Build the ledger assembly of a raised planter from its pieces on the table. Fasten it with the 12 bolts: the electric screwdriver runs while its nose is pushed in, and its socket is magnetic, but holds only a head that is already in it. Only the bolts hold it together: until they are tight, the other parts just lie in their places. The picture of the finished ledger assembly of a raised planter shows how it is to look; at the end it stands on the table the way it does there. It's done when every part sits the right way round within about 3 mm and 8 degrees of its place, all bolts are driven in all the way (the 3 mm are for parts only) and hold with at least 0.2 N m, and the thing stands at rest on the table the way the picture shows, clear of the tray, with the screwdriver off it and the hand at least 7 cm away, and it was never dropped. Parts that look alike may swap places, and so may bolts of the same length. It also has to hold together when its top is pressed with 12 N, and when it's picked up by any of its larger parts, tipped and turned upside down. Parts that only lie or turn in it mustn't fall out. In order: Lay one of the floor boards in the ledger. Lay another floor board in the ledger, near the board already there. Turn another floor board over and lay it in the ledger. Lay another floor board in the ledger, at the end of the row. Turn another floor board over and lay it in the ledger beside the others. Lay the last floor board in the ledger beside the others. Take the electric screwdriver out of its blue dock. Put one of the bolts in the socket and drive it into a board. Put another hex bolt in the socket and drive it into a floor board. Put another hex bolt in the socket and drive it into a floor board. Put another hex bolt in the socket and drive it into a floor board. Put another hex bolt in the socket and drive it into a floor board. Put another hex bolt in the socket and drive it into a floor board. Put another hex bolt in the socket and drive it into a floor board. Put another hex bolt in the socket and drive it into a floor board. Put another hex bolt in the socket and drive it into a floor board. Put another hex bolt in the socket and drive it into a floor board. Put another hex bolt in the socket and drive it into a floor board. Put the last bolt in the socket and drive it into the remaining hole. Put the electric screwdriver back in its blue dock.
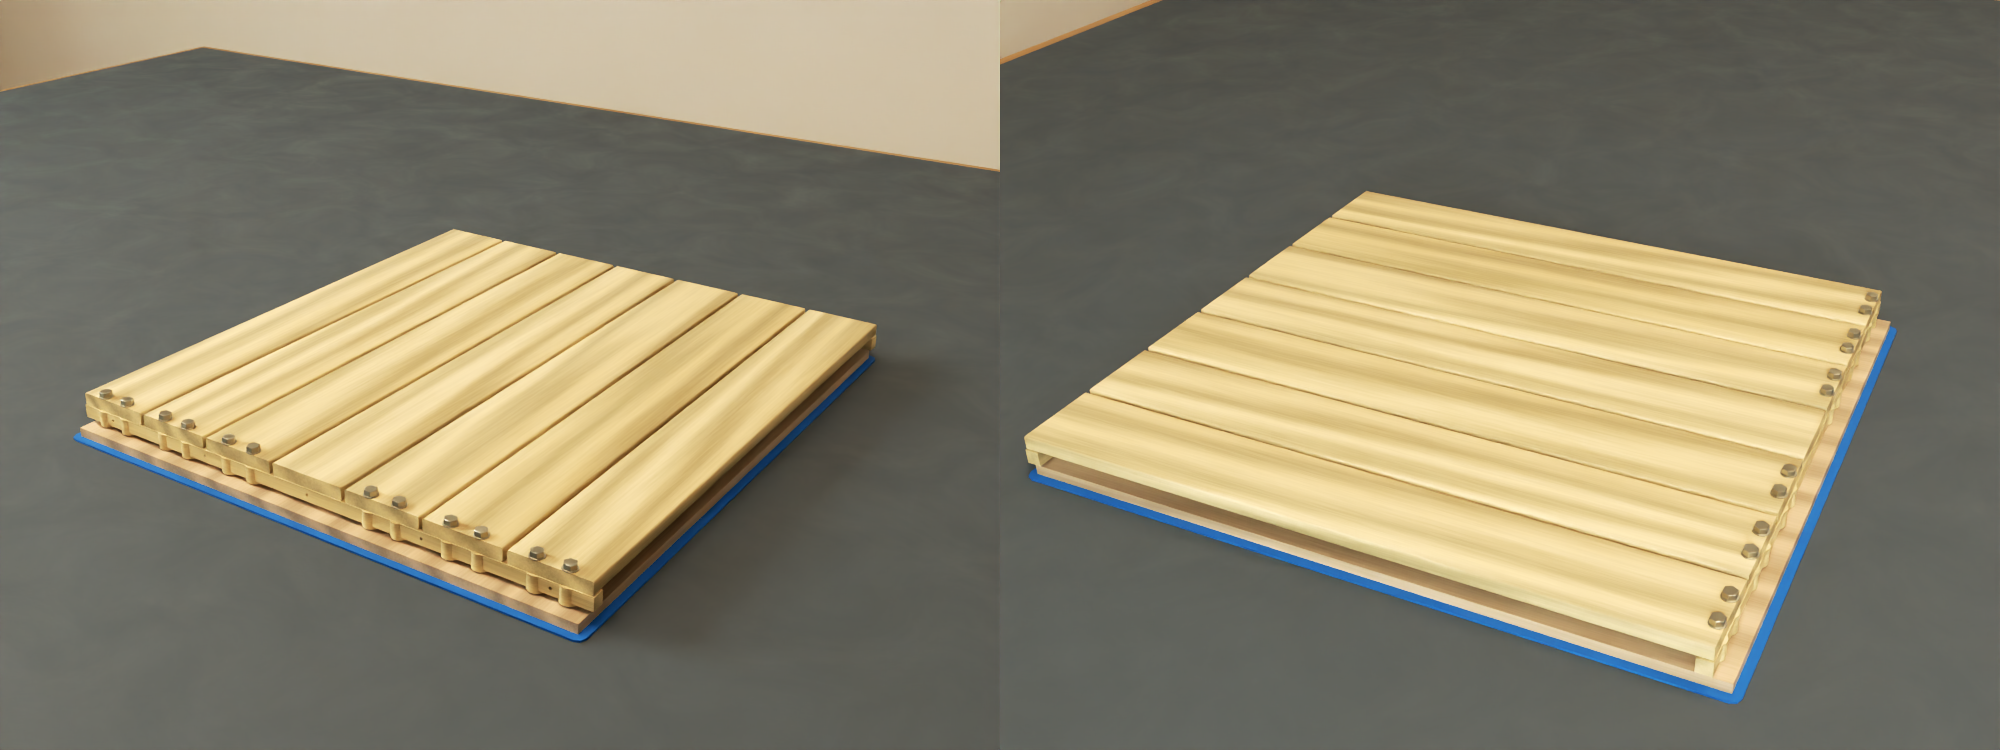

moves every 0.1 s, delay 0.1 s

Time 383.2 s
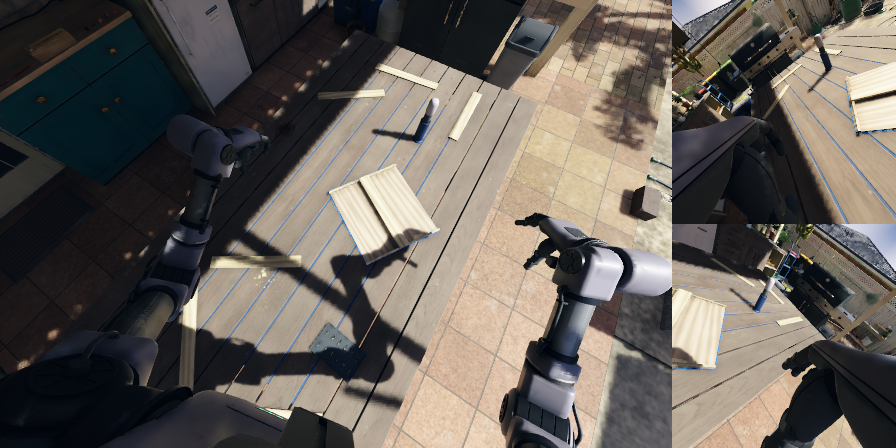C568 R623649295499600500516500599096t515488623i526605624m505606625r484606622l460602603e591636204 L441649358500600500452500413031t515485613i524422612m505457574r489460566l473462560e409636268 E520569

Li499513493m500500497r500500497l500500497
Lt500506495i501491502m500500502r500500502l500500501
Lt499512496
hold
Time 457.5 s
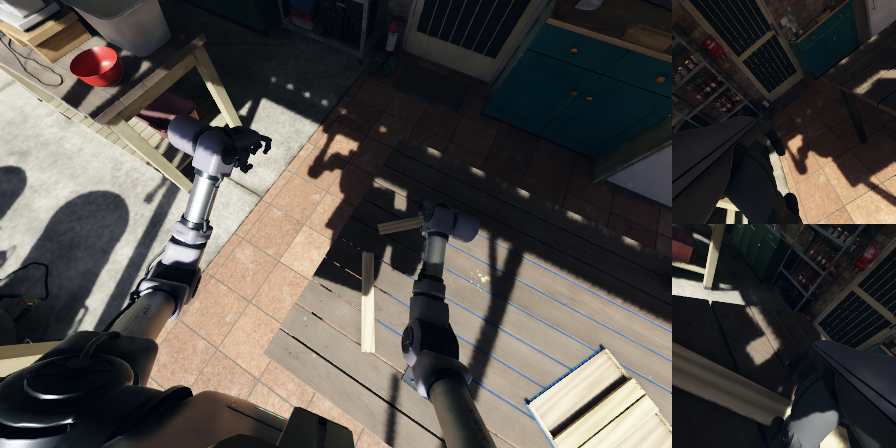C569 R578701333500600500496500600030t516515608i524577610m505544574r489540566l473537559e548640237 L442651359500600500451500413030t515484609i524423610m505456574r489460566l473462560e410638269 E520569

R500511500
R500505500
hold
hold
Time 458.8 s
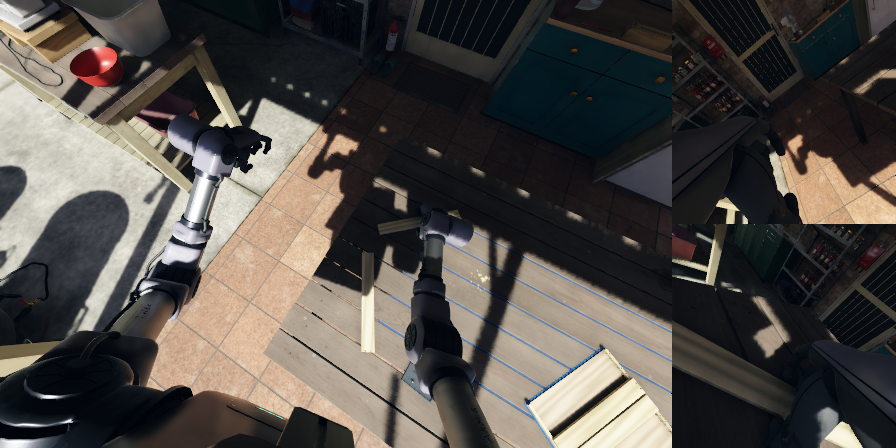C569 R578708333500600500495500600030t516515608i524577609m505544574r489540566l473537559e549639238 L442651359500600500451500413030t515484609i524423610m505456574r489460566l473462560e410638269 E520569

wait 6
Rt500502500i500498500
hold
R500501500t500506500i500494499m500500498r500500498l500500499
R500502499t500511498i499489497m500500497r500500497l500500497
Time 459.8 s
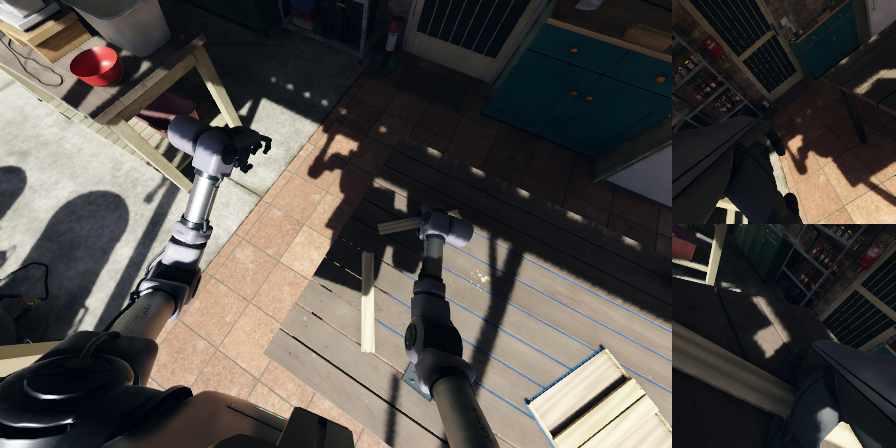C569 R578708333500600500495500600029t516517608i524576609m505544574r489540566l473537559e549639238 L442651359500600500451500413030t515484609i524423610m505456574r489460566l473462560e410638269 E520569

Rt500502500i500499500m500500501r500500501l500500501
R500501500t500499500i500501501m500500502r500500502
Rt500502500i500498500m500500501r500500501l500500501
Rt500507499i499493498m500500497r500500497l500500498
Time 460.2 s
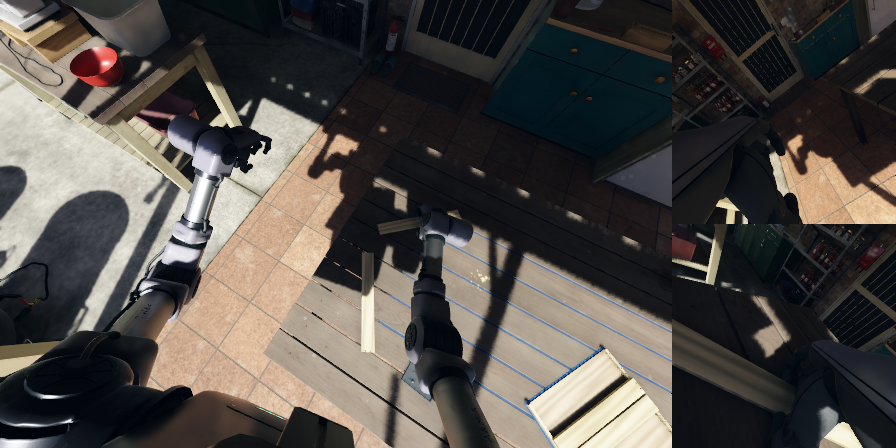C569 R578708333500600500495500600023t516520608i523572609m505544574r489540566l473537559e549639238 L442651359500600500451500413030t515484609i524423610m505456574r489460566l473462560e410638269 E520569

Rt501512498i499489497
Rt502518495i499484493m500500497r500500497l500500497
R500502500t502519495i499483493m500500497r500500497
Rt502521494i498481492m500500497l500500498
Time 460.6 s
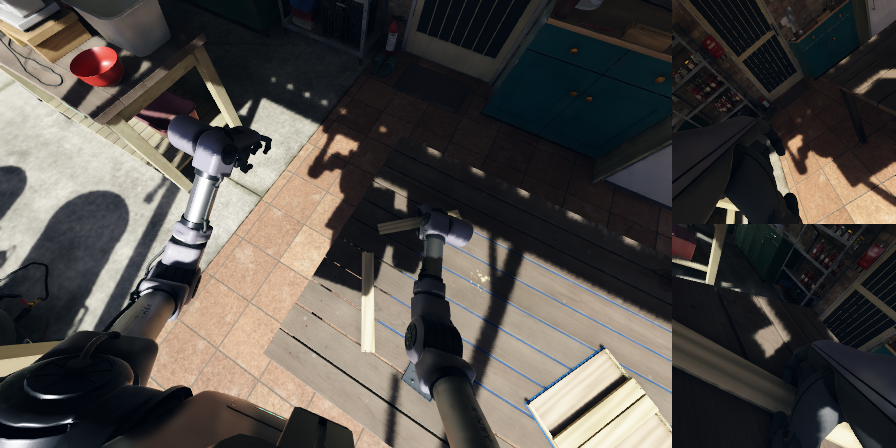C569 R578708333500600500495500600021t515521608i523570609m505544571r489540563l473537557e549639238 L442651359500600500451500413030t515484609i524423610m505456574r489460566l473462560e410638269 E520569

R500501500m500500497r500500497l500500498
Rt502521493m500500497r500501497l500500498
R500501499m500500497l500501498
Rm500500497r500501497l500501498
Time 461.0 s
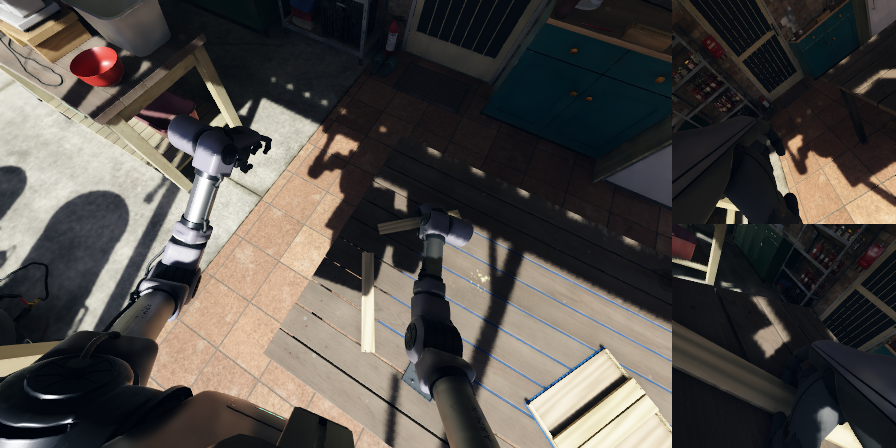C569 R578708333500600500496500600021t515521608i523570609m505544567r488541559l473537554e549639238 L442651359500600500451500413030t515484609i524423610m505456574r489460566l473462560e410638269 E520569

Rm500500497r500501498l500501498
Rm500501498r500501498
Rr500501499l500501499
Rm500501499r500501499
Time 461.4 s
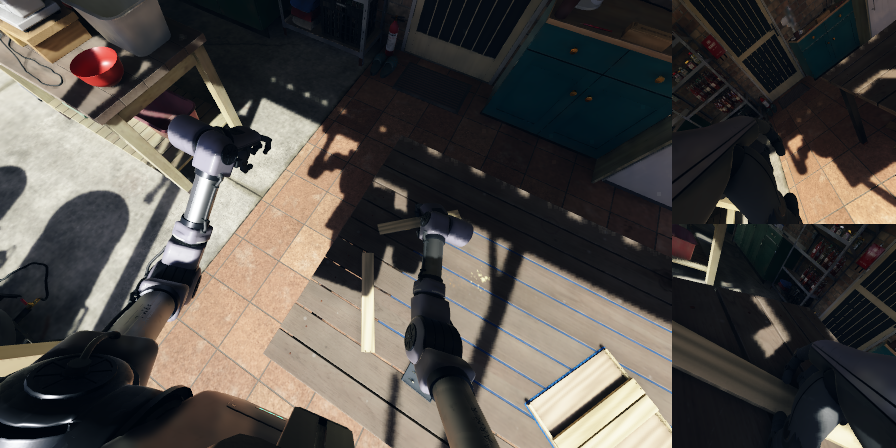C569 R578708333499600500496500600021t515521608i523570609m505544563r488542556l473539552e549639238 L442651359500600500451500413030t515484609i524423610m505456574r489460566l473462560e410638269 E520569

Rl500501499
Rl500501499
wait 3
R500496500
R500487499
R501473500t504521492i499481490
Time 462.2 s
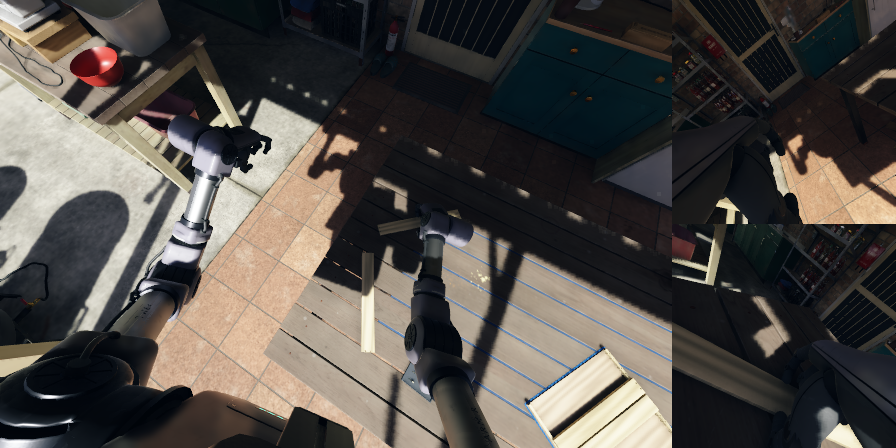C569 R578707332499600500495500600021t514522609i523570610m505545563r488543556l472540551e549639237 L442651359500600500451500413030t515484609i524423610m505456574r489460566l473462560e410638269 E520569

R500462500
R500458500
R500462500
R501473501
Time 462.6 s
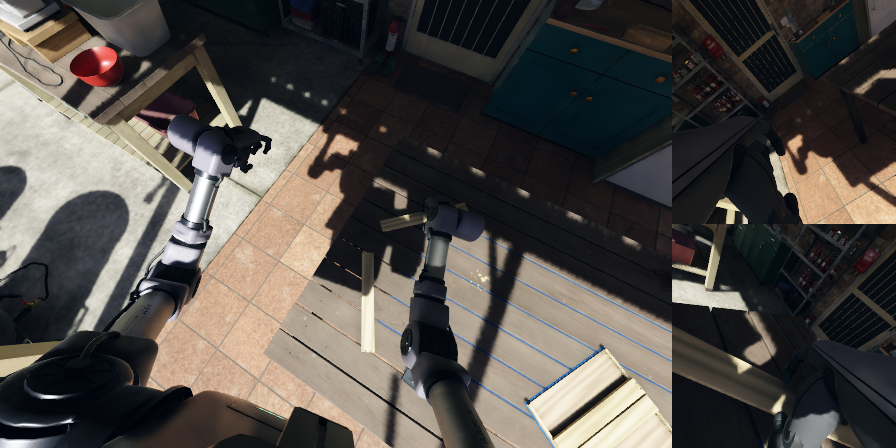C569 R578693332500600501495499600021t514522609i523570610m505545563r488543556l472540551e547640236 L442651359500600500451500413030t515484609i524423610m505456574r489460566l473462560e410638269 E520569

R500488501
R500497500
R500500500
hold
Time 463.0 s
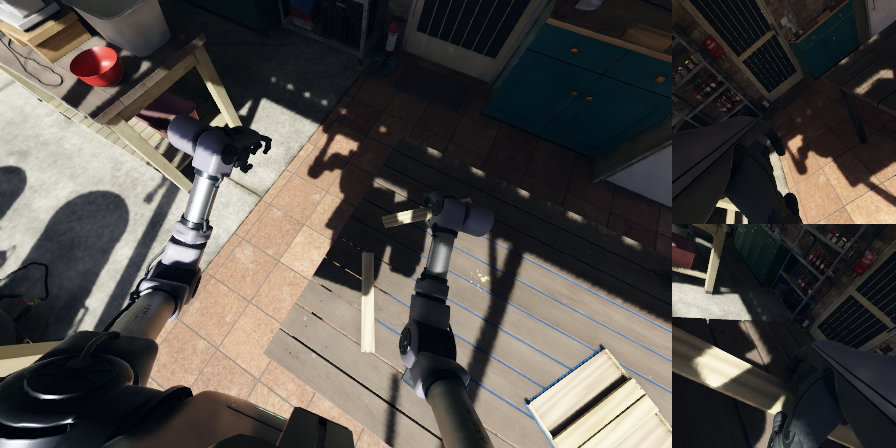C569 R578686332500600500495500600021t514522609i523570610m505545563r488543556l472540551e547640236 L442651359500600500451500413030t515484609i524423610m505456574r489460566l473462560e410638269 E520569

B500500499
B498496489
B496489472
B494484457
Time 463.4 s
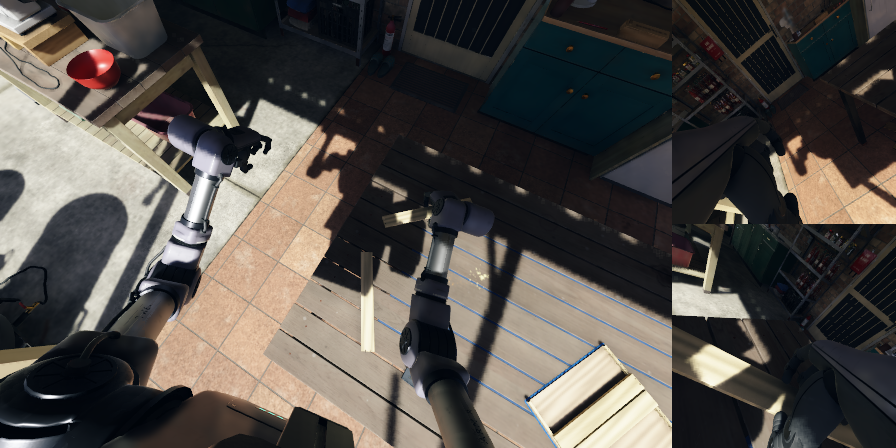C569 R583686329499600500498500600021t514522609i523570610m505545563r488543556l472540551e549640234 L447650360500600500448500414030t515484609i524423610m505456574r489460566l473462560e413638270 E520569

B493483454
B494487463
B497494482
hold
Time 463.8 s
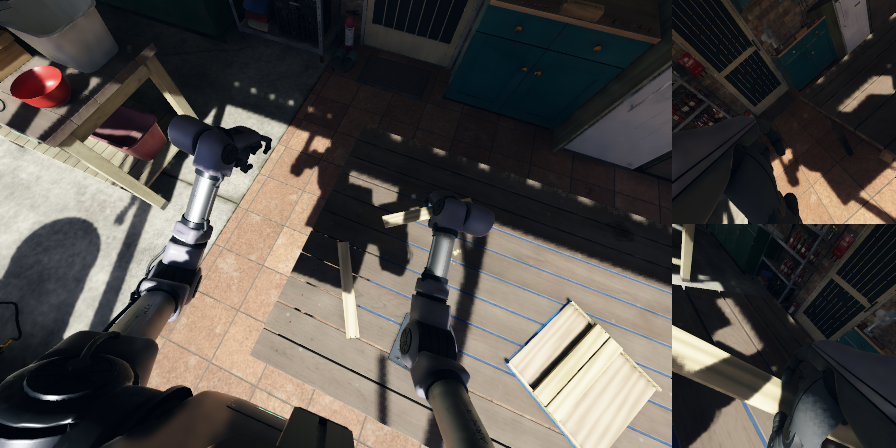C569 R580681331499600500496500600021t514522609i523570610m505545563r488543556l472540551e546635236 L443646360500600500450500414030t516484609i524423610m505456574r489460566l473462560e410632270 E520569

hold
hold
Rt505521492
hold
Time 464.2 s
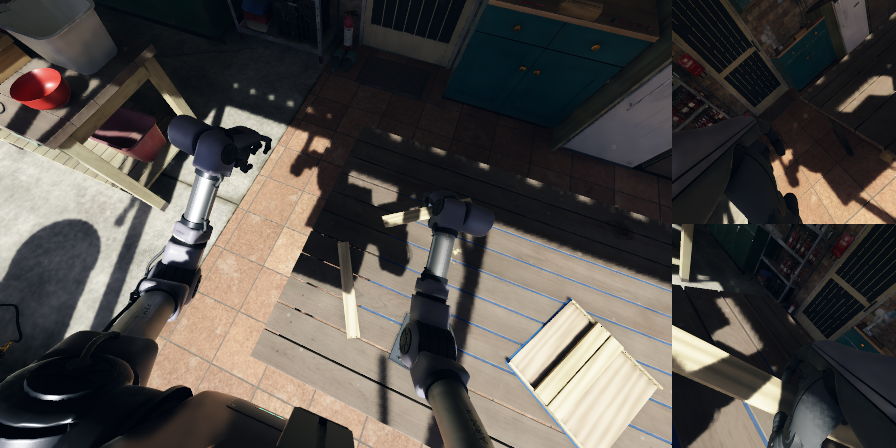C569 R578681333500600500495500600021t514522609i523570610m505545563r488543556l472540551e546635237 L441645360500600500450500413030t515484609i524423610m505456574r489460566l473462560e409632270 E520569

hold
hold
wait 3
R501500499
R509500490500506500500
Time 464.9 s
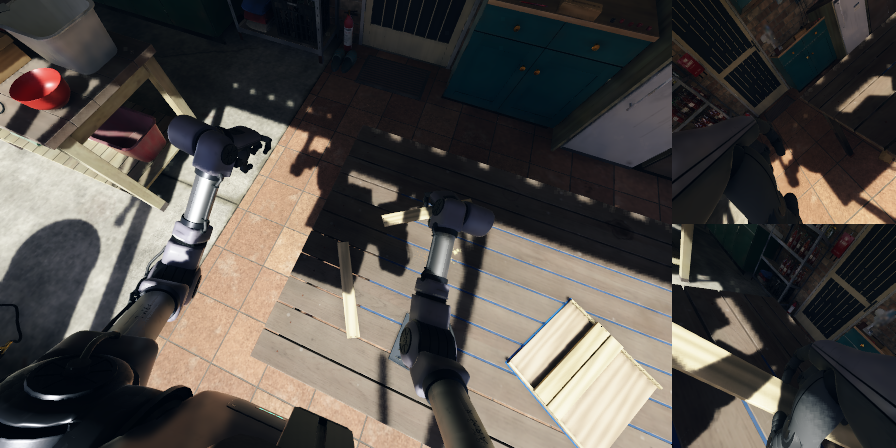C569 R578681333500600500495500600021t515522609i523570610m505545563r488543556l472540551e546635237 L441645360500600500450500413030t516484609i524423610m505456574r489460566l473462560e409632270 E520569

R519499479500514501500
R525499472499517502500
R527500470499518502500
R526500470499518501500
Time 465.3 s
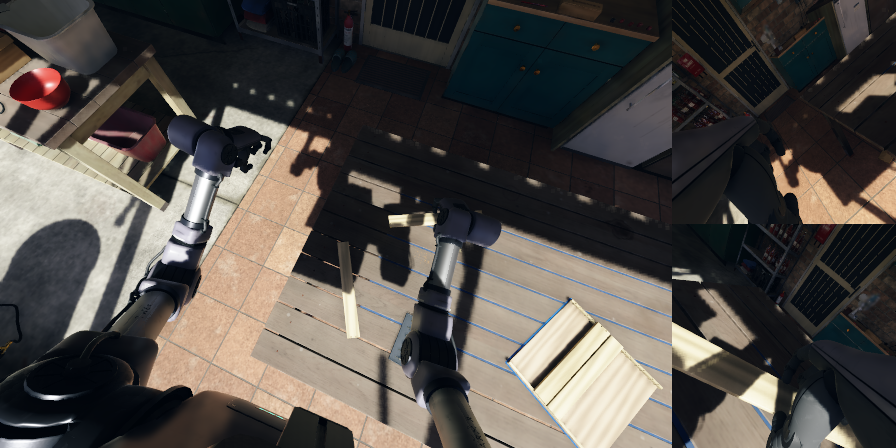C569 R586680323498600500515501599021t515522609i523570610m505545563r488543556l472540551e548640227 L441645360500600500450500413030t515484609i524423610m505456574r489460566l473462560e409632270 E520569

R525500469499518501500
R524500470499518501500
R524499469499518501500
R524499469499518501500
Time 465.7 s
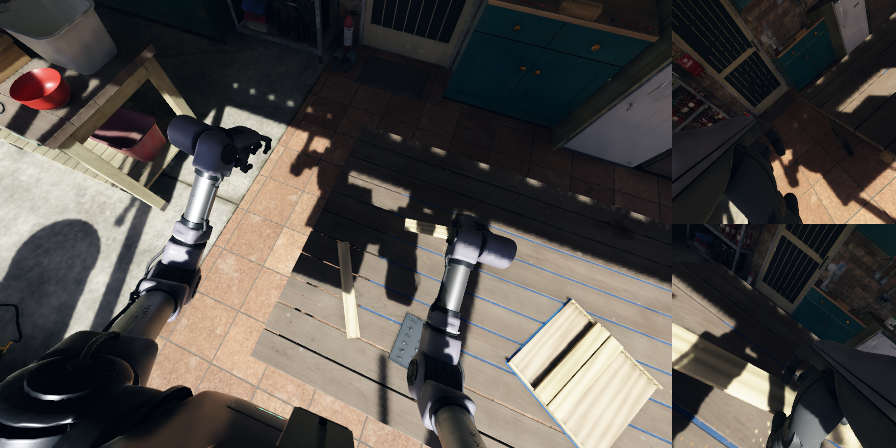C569 R596680311496600500539502592021t515522609i523570610m505545563r488543556l472540551e551643219 L441645360500600500450500413030t516484609i524423610m505456574r489460566l473462560e409632270 E520569

R524499469499517501500
R525498469499518501500
R525498470499518501500
R525499470499518501500
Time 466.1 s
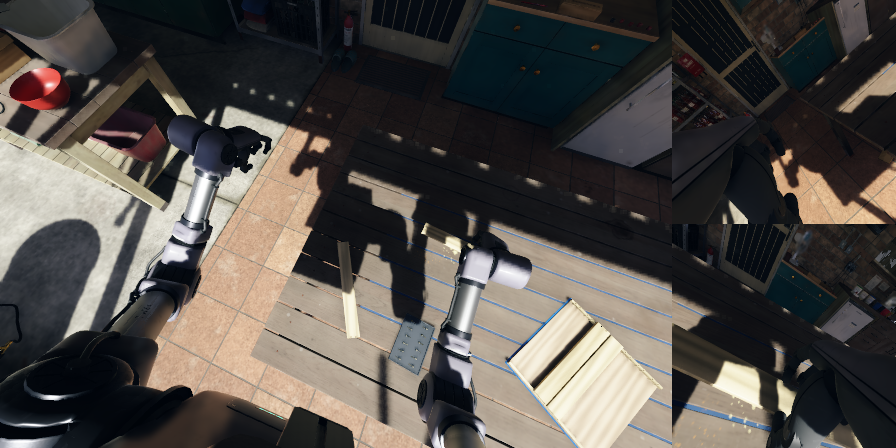C569 R607680298494600500563504578021t515522609i523570610m505545563r488543556l472540551e556645209 L441645360500600500450500413030t516484609i524423610m505456574r489460566l473462560e409632270 E520569

R525500470499518501500
R525500471499517501500
R525500471499518501500
R524500470499518501500
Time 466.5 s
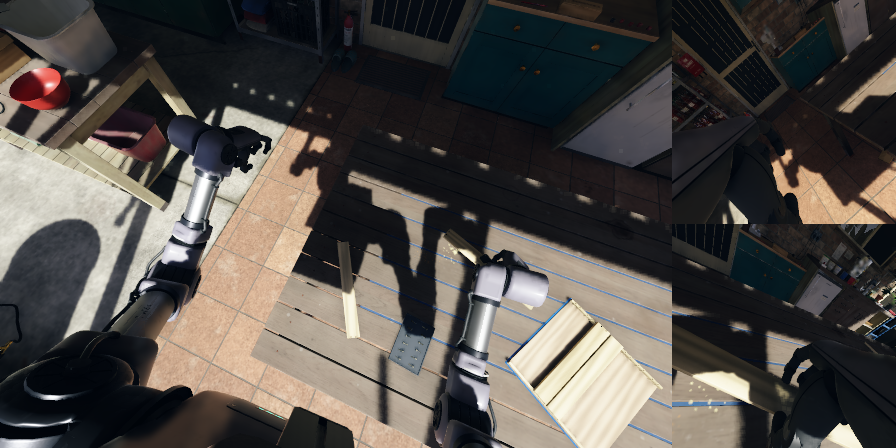C569 R618680284492600501581506558021t515522609i523570610m505545563r488543556l472540551e563645199 L441645360500600500450500413030t515484609i524423610m505456574r489460566l473462560e409632270 E520569

R524500471499517501500
R524501471499517502500
R524500471499518501500
R525499470499518501500
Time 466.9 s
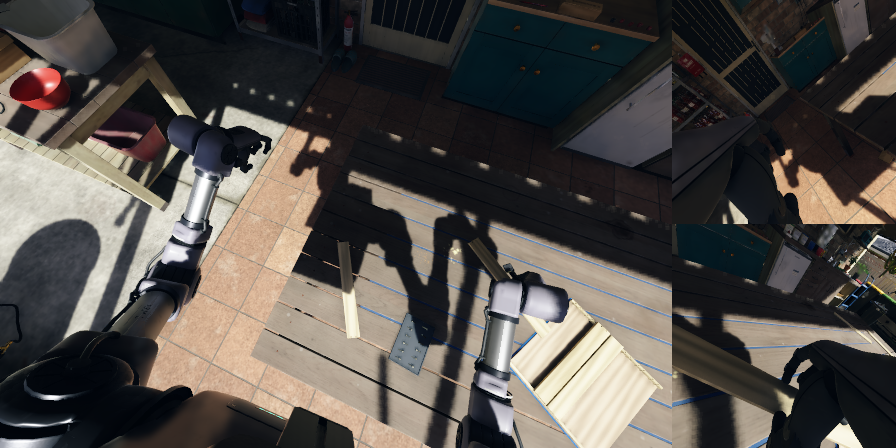C569 R630680270490599503595509530021t515522609i523570610m505545563r488543556l472540551e574642188 L441645360500600500450500413030t515484609i524423610m505456574r489460566l473462560e409632270 E520569

R527499470499518501500
R527500469499518501500
R525500469499517501500
R525500469499518501500
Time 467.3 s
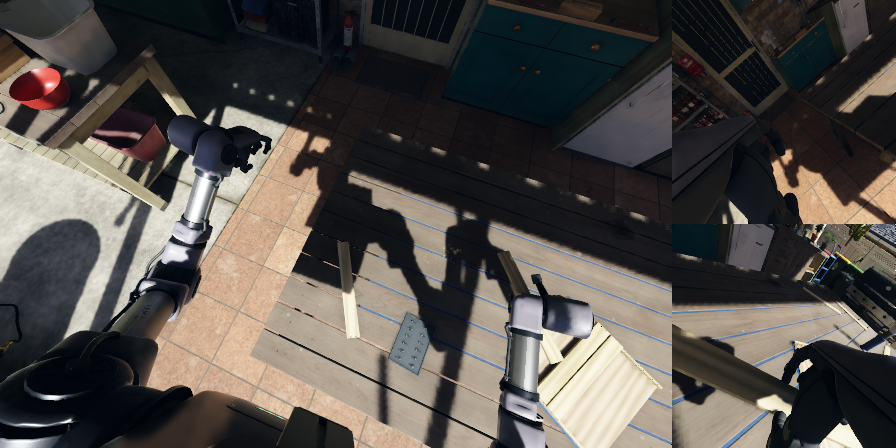C569 R640680258489599504599511506021t515522609i523570610m505545563r488543556l472540551e582638181 L441645360500600500450500413030t515484609i524423610m505456574r489460566l473462560e409632270 E520569

R525500471500518501500
R525500471499518502500
R524499471499518502500
R524499471499518501500
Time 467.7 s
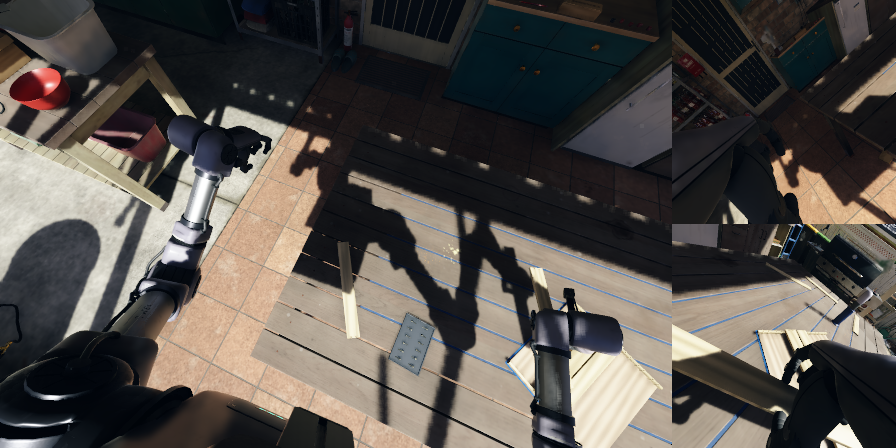C569 R651680244488599507597513478021t515522609i523570610m505545563r488543556l472540551e592630174 L441645360500600500450500413030t516484609i524423610m505456574r489460566l473462560e409632270 E520569

R525499471499517501500
R526499470499518501500
R525499470499518501500
R524499470499518501500
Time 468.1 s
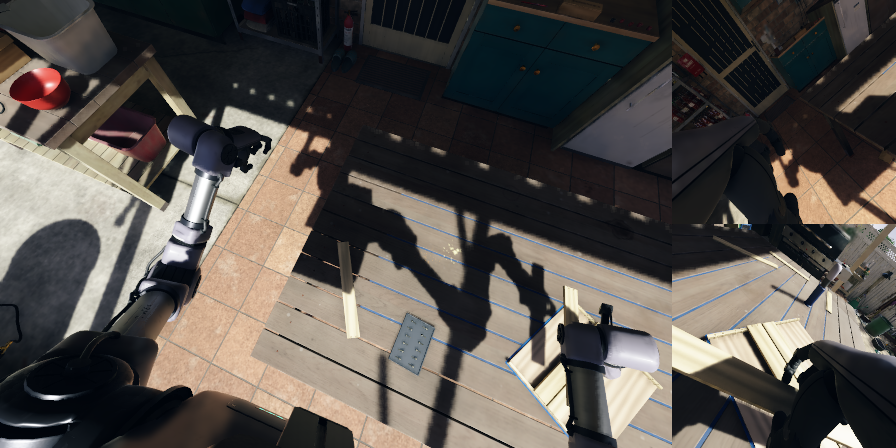C569 R663680230488599509585515449021t515522609i523570610m505545563r488543556l472540551e602620169 L441645360500600500450500413030t515484609i524423610m505456574r489460566l473462560e409632270 E520569

R524498470499518501500
R524498470499517501500
R525499469499518501500
R525501469499518502500
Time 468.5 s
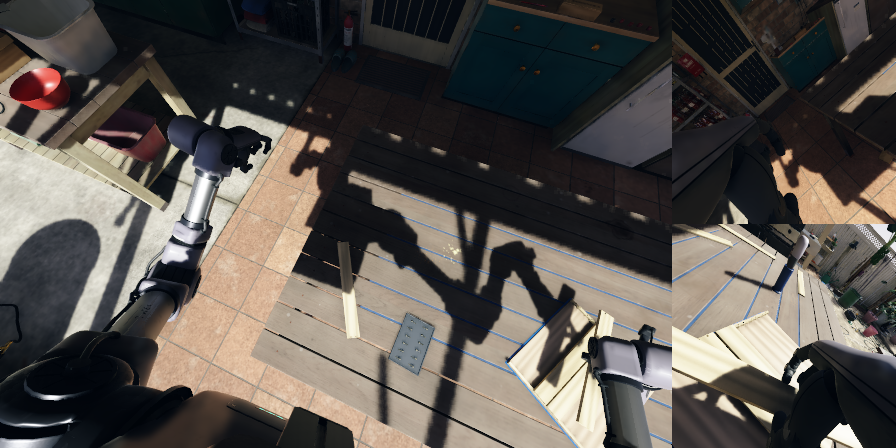C569 R672679218489599511570515431021t515522609i523570610m505545563r488543556l472540551e607614167 L441645360500600500450500413030t516484609i524423610m505456574r489460566l473462560e409632270 E520569

R525503469499518502500
R522510473499515501500
R518520478499513500500
R509526488500507500500
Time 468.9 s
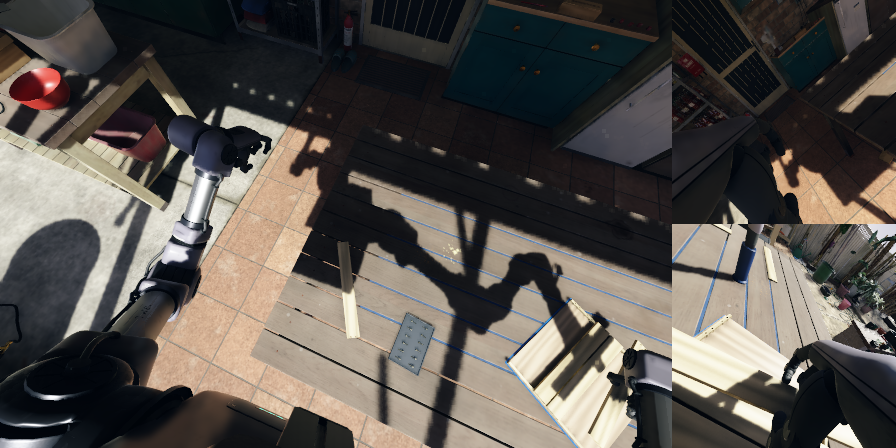C569 R683682205489599513549516415021t515522609i523570610m505545563r488543556l472540551e610612172 L441645360500600500450500413030t516484609i524423610m505456574r489460566l473462560e409632270 E520569

R502528497
R499518500499500499500
R499508501
hold
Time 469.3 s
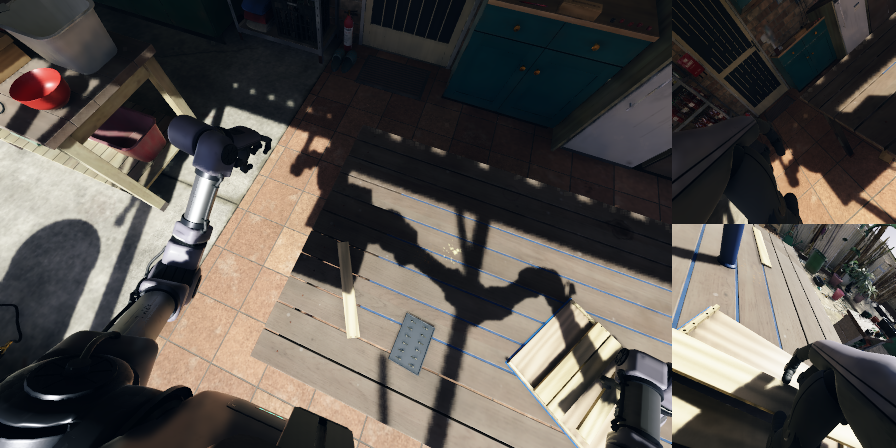C569 R685692202490599513543516411021t515522609i523570610m505545563r488543556l472540551e607618182 L441645360500600500450500413030t515484609i524423610m505456574r489460566l473462560e409632270 E520569

hold
hold
hold
hold
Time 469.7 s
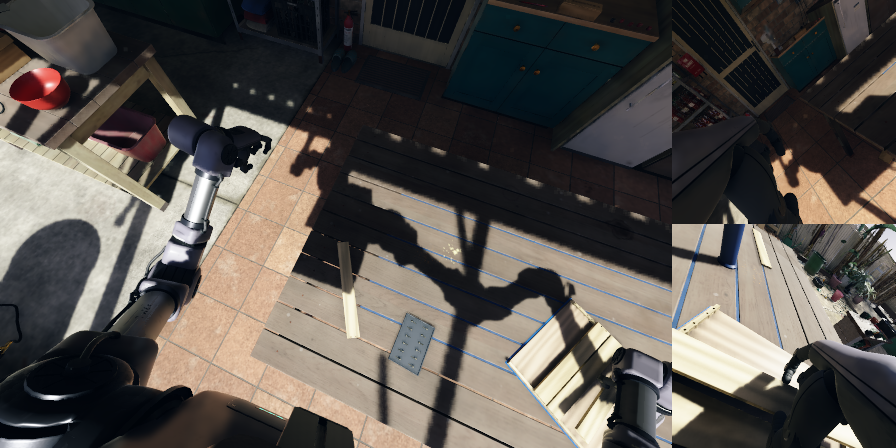C569 R686692202490599513544516411021t515522609i523570610m505545563r488543556l472540551e607618182 L441645360500600500450500413030t516484609i524423610m505456574r489460566l473462560e409632270 E520569

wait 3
E498499
E482495
E453488
E419478
E390471
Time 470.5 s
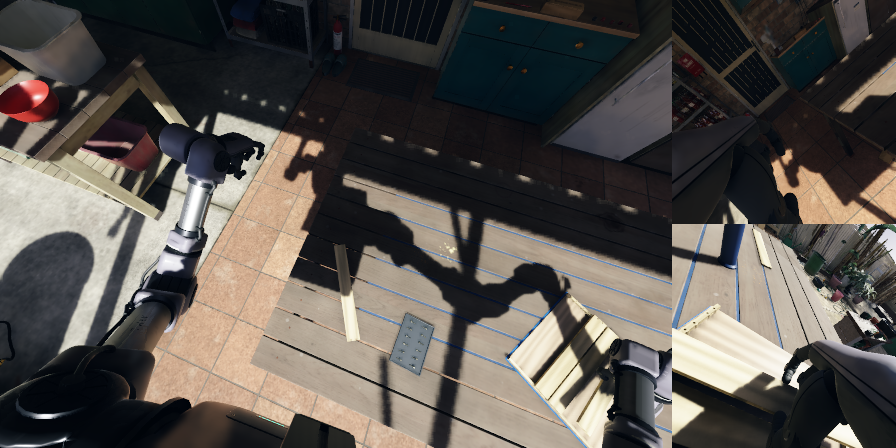C568 R691695207490599513546516413021t515522609i523570610m505545563r488543556l472540551e613621185 L442648359500600500453500412030t516484609i524423610m505456574r489460566l473462560e413635267 E515568

E376467
E377467
E393471
E426480
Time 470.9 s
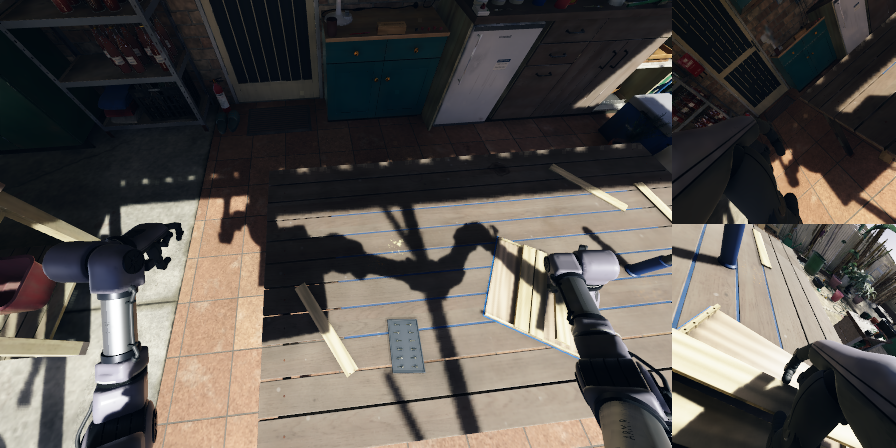C561 R682700291485599507581516443021t515522609i523570610m505545563r488543556l472540551e622626236 L391653313500600500498500400030t516484609i524423610m505456574r489460566l473462560e407640218 E487560

hold
hold
hold
hold
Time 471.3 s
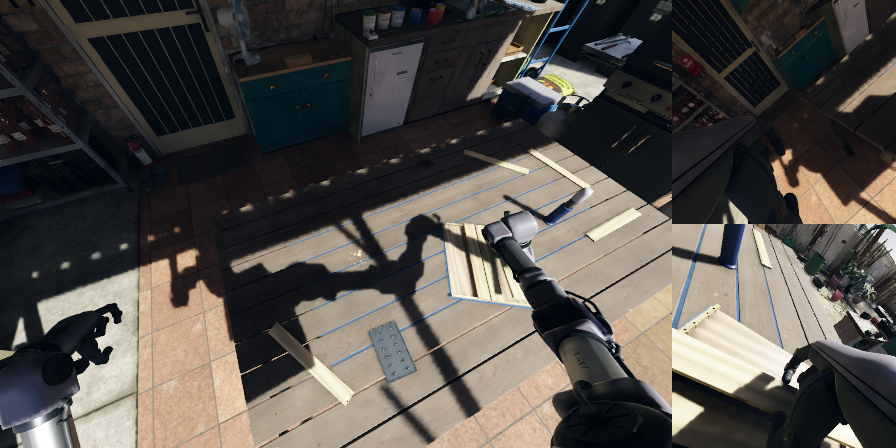C557 R652702345484599502595516472021t515522609i523570610m505545563r488543556l472540551e613628274 L369655274500600500530500405030t516484609i524423610m505456574r489460566l473462560e414642188 E472556

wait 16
Rt503521492
hold
hold
hold
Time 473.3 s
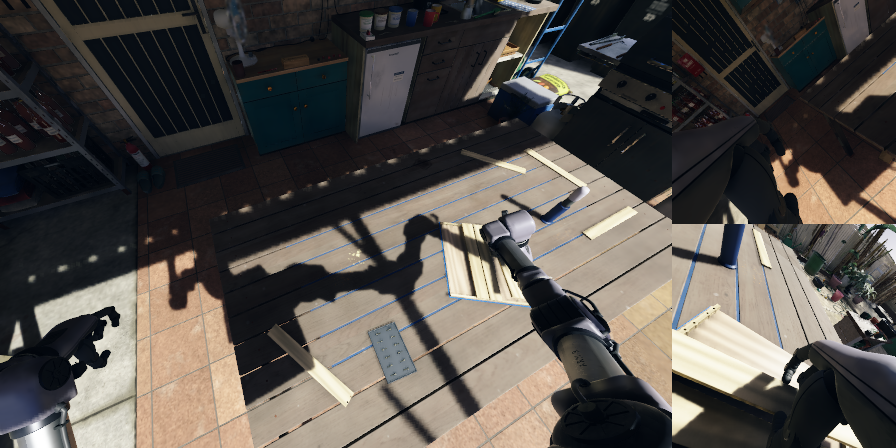C556 R650702346484599501595516473021t515522609i523570610m505545563r488543556l472540551e612628275 L369655272500600500531500405030t515484609i524423610m505456574r489460566l473462560e414642188 E472556

Rt504521492
hold
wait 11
R500503500502500498500
R499507500505500495500
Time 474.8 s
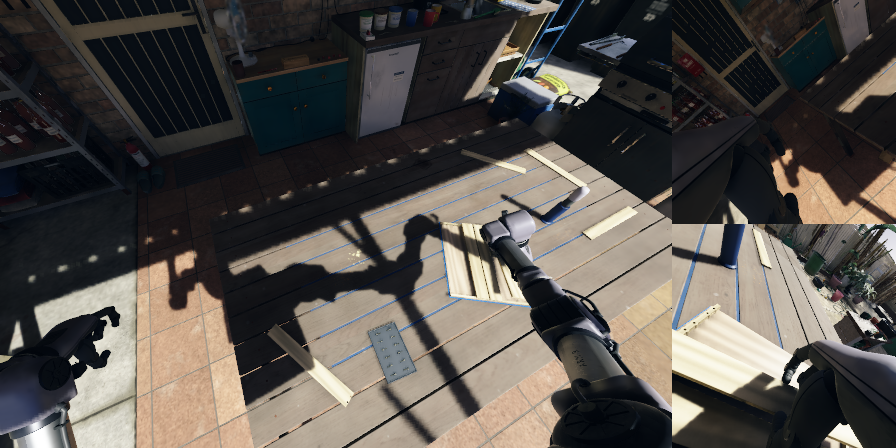C556 R651702347484599502595516473021t515522609i523570610m505545563r488543556l472540551e612628275 L369655272500600500531500405030t516484609i524423610m505456574r489460566l473462560e414642188 E472556

R498510499506500495500
R499511499504500497500
R500508499502500498500
hold
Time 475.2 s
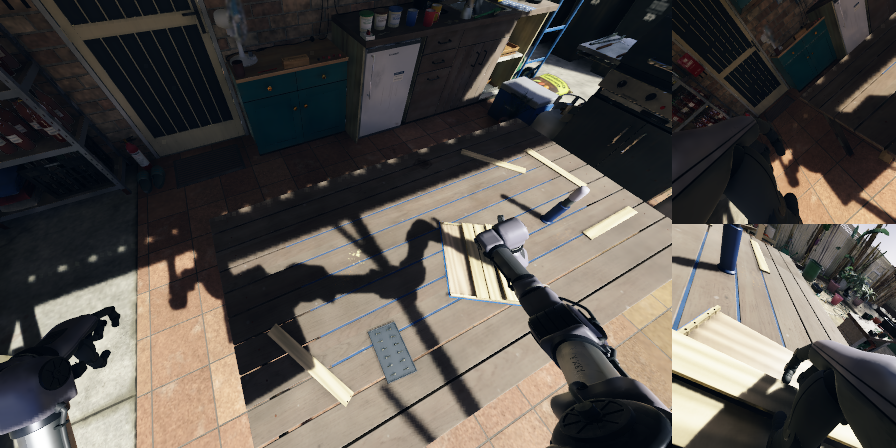C556 R650707346490599509596512474021t515522609i523570610m505545563r488543556l472540551e611631271 L369655272500600500531500405030t515484609i524423610m505456574r489460566l473462560e414642188 E472556

hold
hold
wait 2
R500501500
R501502501
